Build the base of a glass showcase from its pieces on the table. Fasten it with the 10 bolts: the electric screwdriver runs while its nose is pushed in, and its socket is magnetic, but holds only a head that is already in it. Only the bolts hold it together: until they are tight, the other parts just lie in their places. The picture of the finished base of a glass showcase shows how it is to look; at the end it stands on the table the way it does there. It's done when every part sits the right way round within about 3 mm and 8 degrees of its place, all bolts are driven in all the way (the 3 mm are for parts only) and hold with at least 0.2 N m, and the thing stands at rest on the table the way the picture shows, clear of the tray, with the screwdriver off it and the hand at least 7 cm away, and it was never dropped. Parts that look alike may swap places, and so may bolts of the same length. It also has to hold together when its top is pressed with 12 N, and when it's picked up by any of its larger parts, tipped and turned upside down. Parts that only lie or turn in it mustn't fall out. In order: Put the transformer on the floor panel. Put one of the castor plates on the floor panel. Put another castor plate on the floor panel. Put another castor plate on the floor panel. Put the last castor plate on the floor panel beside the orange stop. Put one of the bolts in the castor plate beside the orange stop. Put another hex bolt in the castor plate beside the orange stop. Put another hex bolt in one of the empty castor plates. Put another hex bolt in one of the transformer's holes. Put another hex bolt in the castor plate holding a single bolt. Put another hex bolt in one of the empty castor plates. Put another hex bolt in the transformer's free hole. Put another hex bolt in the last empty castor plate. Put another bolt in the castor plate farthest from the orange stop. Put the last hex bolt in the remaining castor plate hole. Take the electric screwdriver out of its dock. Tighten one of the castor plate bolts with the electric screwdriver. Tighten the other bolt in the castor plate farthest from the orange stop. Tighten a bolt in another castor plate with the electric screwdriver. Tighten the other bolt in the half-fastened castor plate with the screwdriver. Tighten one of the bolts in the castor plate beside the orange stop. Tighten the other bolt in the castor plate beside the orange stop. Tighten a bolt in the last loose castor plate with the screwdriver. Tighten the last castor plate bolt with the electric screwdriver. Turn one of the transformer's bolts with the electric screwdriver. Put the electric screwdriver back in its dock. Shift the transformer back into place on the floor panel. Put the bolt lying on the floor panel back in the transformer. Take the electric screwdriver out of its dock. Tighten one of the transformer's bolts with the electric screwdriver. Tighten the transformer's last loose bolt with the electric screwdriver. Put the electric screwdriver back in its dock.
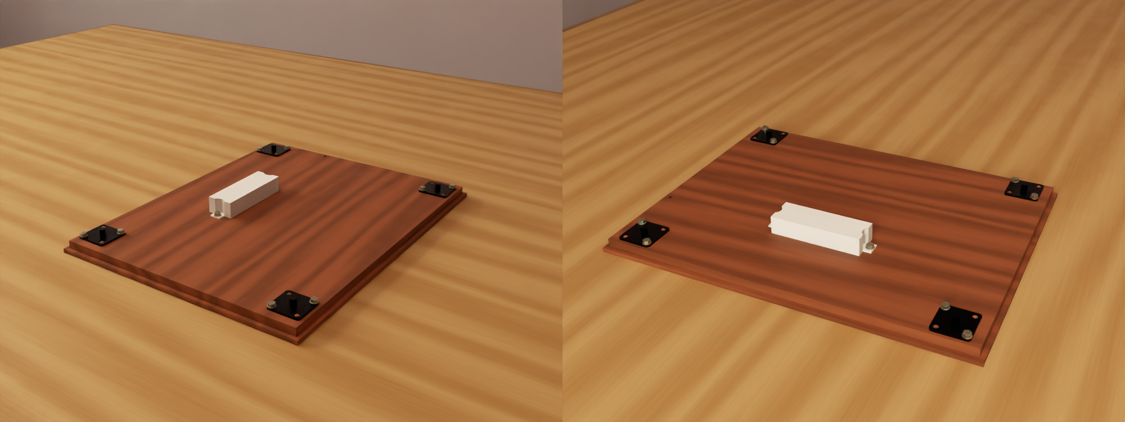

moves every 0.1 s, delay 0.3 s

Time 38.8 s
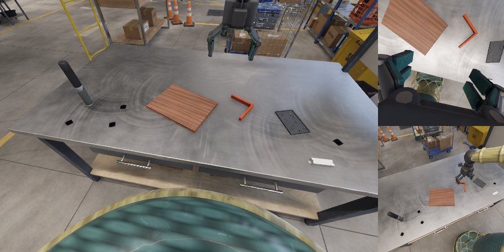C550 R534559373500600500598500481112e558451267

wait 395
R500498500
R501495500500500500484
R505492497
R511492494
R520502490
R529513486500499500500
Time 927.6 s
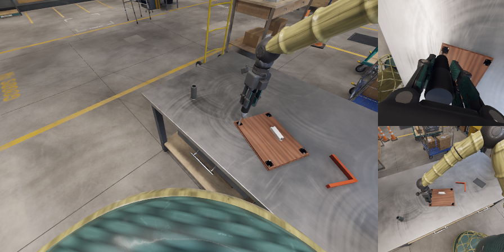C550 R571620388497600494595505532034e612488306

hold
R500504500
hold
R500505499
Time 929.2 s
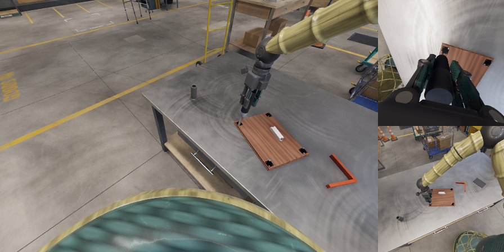C550 R571621388497600494595505532034e612488306

hold
hold
hold
hold
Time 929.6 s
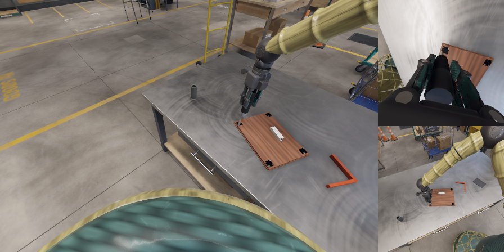C550 R571621388496600494595505532034e612488306

hold
hold
hold
hold
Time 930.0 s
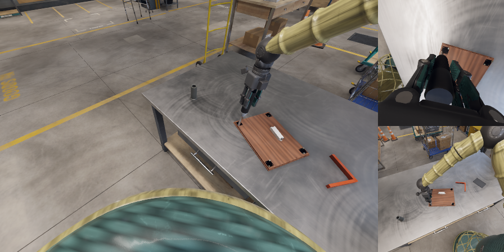C550 R571621388496600494595505532034e612488306

hold
hold
hold
hold
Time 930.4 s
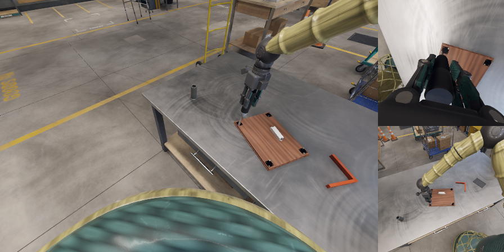C550 R571621388496600494595505532034e612488306

hold
hold
hold
hold
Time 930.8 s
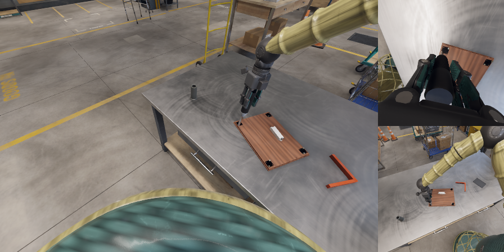C550 R571621388496600494595505532034e612488306

hold
hold
hold
hold
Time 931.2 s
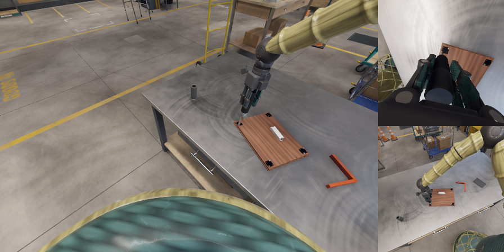C550 R571621388496600494595505532034e612488306

hold
R500503500
R500502500
R503500501499500501500
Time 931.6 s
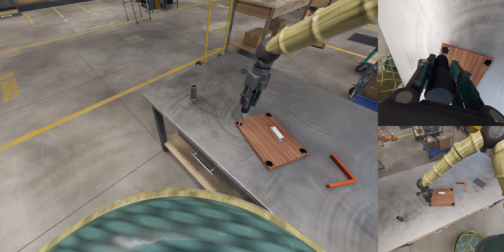C550 R571621388496600494595505532034e612488306

R507499502499500504500
R512501503498500508500
R516503504496501511500
R518506505495501513500
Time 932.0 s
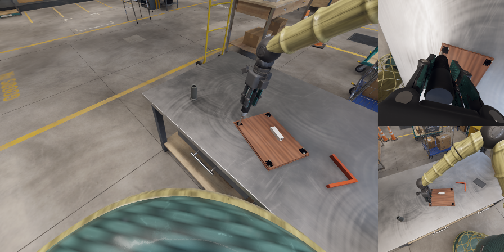C550 R572620388495600493594507532034e613488306

R519506505495501513500
R519507505495501514500e539538497
R520508505495501514500
R518508505496501513500
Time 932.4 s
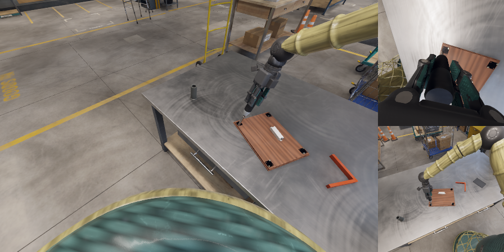C550 R579621390478597488592525530034e627498304

R513507503497500509500
R507503502498500505500
R503496501
R500489500
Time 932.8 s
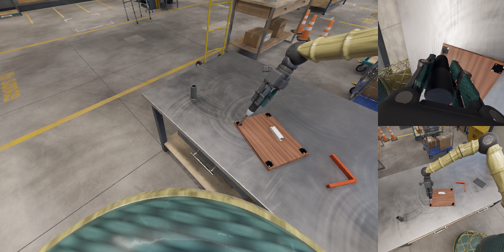C550 R587624393458589482585546527034e642514302

R499482501
R500480500
R500482499
R501486494500500499500
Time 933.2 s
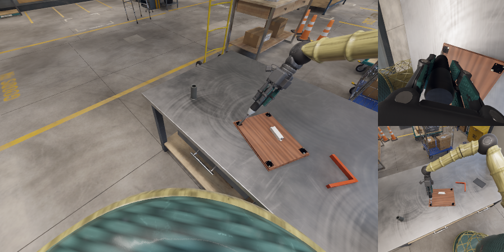C550 R589622393456588481584548526034e645516302

R502491486501500497500
R503492474502499495500e506483477
R504492460503499492500
R505490452504499490500
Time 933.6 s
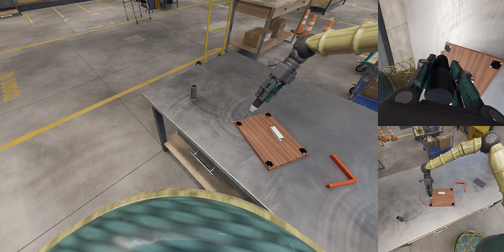C550 R589615392457588481585546526034e644513299

R504490448504499488500e500466459
R503491447503499488500
R504493445503499488500
R506496445503498488500e489467460
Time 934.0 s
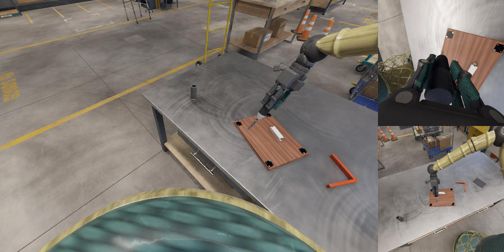C550 R591613374469594486589534530034e646502286

R506501446503498488500e487470465
R505506453503499489500
R503509464502500491500e484479483
R501507476501500494500
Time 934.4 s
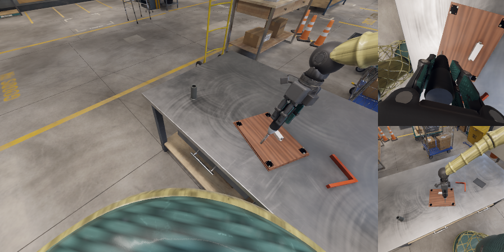C550 R593611351487599492593515533034e644487268

R500503487500499497500
R500499495
R500498499500500499500
hold
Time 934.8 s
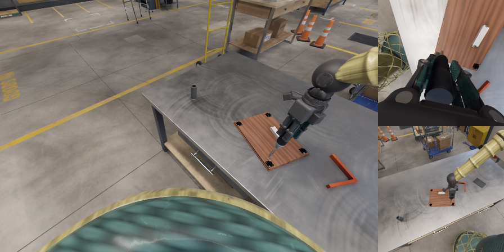C550 R595615337498600495594503534034e638478259

hold
hold
hold
hold
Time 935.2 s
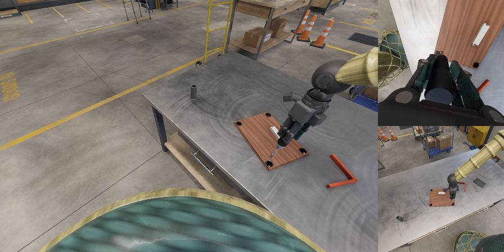C550 R595615336499600495594502534034e637477259

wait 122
R499498499
R499498498
R499498497
R500499496
R500500495
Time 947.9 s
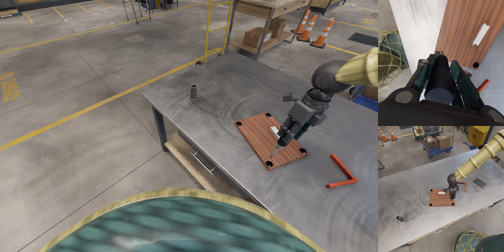C550 R595615336499600495594502534034e636477259

R500501495
R500501497
R499502499
R499503500
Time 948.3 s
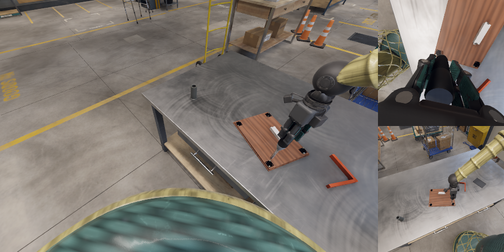C550 R595615334499600495594502534034e637477258

R499503500
R499502499
R499502499
R500501500
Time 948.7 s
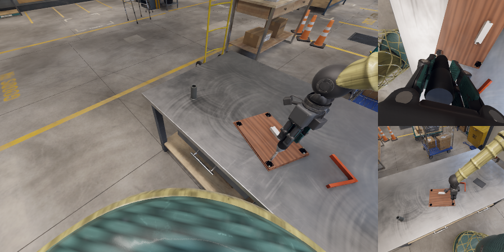C550 R595617334499600495594502534034e636477258

R500501500
hold
R499500500
hold
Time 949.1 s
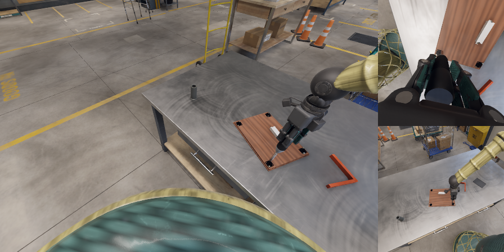C550 R595618334499600495594502534034e636477260

R500499500
R500500500
R500500499
R500501500
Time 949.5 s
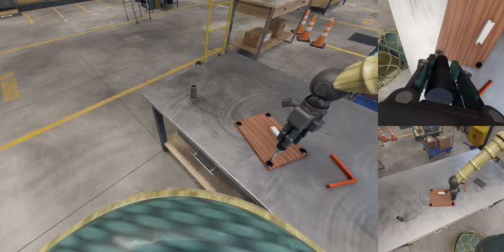C550 R595619334500600495594502534034e636477260

R500501500
R500502500
R500503499e503503502
R500503499
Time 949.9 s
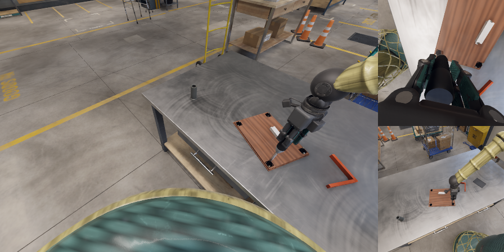C550 R595619334499600496594502534034e636477260

R500503500
R500504501
hold
R500503500
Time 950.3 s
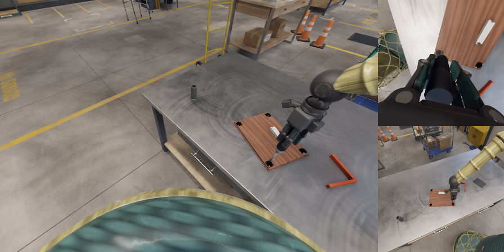C550 R595620334499600496594502534034e637478260

R500503499
hold
hold
hold
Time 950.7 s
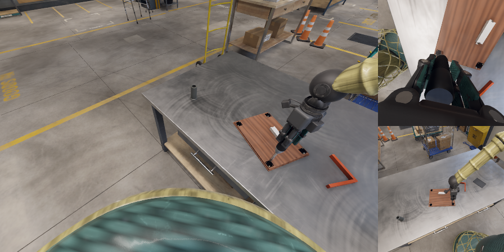C550 R595620334499600495594502534034e637478261

R500503500
hold
hold
R500503499
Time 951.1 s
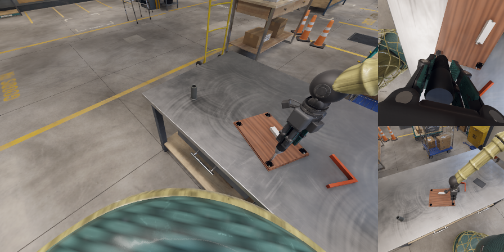C550 R595620334499600495594502534034e637478261

hold
R499503500
hold
hold
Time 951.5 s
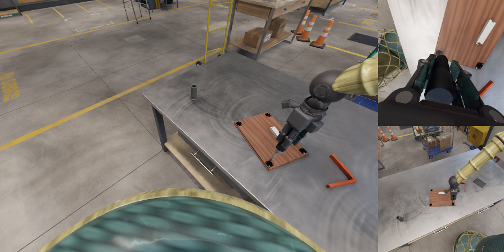C550 R595620334499600496594502534034e637478261

hold
R500503499
R500504499
hold
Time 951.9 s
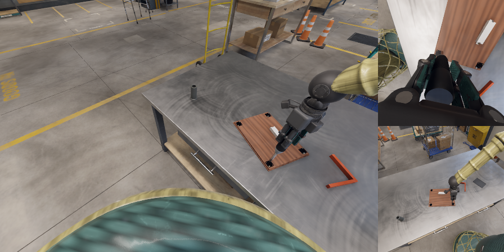C550 R595620334500600495594502534034e637478262

hold
hold
R500504500
hold
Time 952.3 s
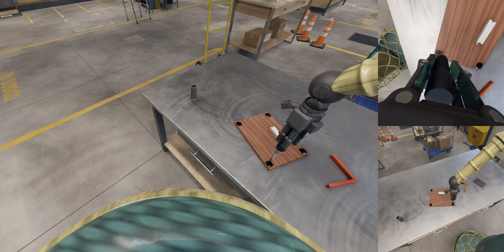C550 R595621334500600496594502534034e637478262

hold
hold
hold
hold
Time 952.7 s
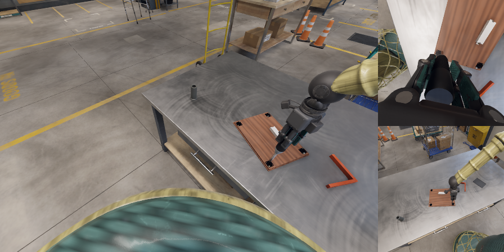C550 R595621334499600495594502534034e637478262

R500504499
hold
hold
hold
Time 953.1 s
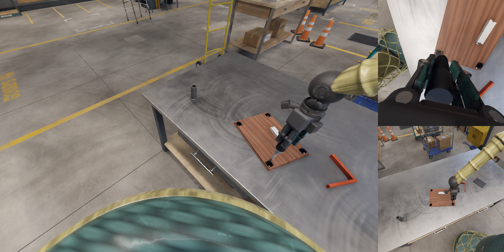C550 R595621334499600495594502534034e637478262

hold
hold
hold
hold
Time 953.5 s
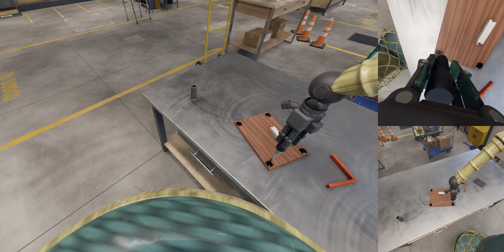C550 R595621334499600496594502534034e637478262

hold
hold
hold
hold
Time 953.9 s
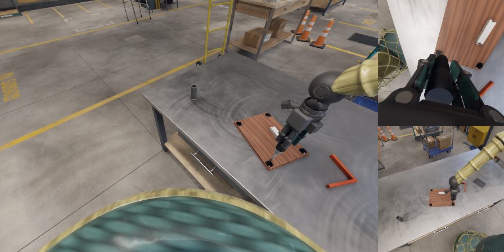C550 R595621334499600496594502534034e637478262

hold
hold
hold
hold
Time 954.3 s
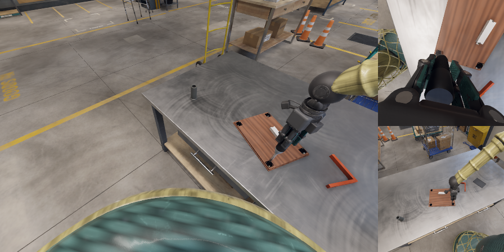C550 R595621334499600496594502534034e637478262

hold
hold
hold
hold
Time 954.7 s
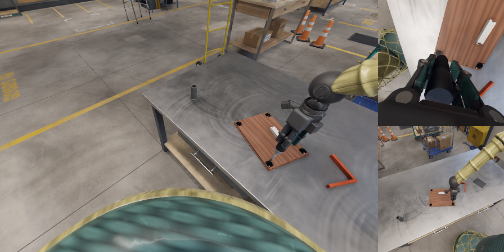C550 R595621334499600496594502534034e637478262

hold
hold
hold
hold
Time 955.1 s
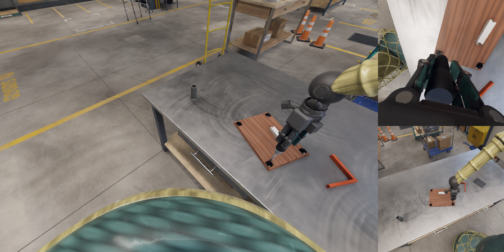C550 R595621334499600496594502534034e637478262

hold
R500503500
R500501500499500501500
R503500501499500503500
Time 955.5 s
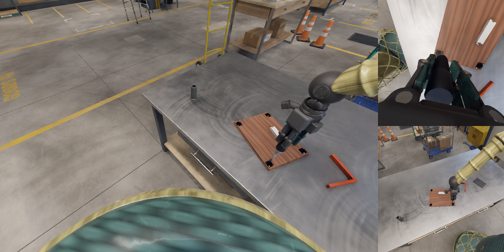C550 R595621334499600496594502534034e637478262

R507500502498501506500
R513501503497501509500
R517502505496501512500
R519504506495501514500
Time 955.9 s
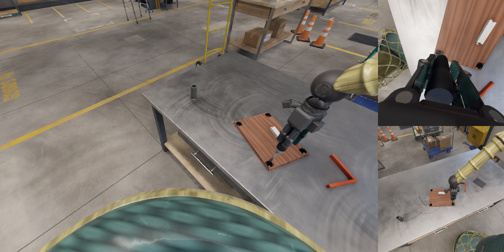C550 R596620334497600494594505534034e638479261

R520506506495501515500e541545488
R520507506495500514500
R519507506495501514500
R515507505496501512500
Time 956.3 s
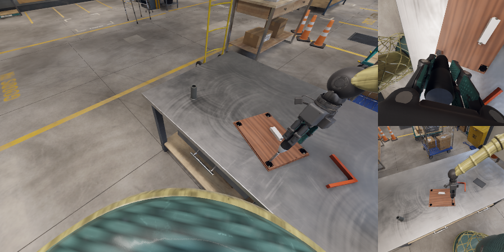C550 R603621337479597488592524532034e653492255

R511505503498501508500
R505499502499500504500
R501493501
R499488500e500499495
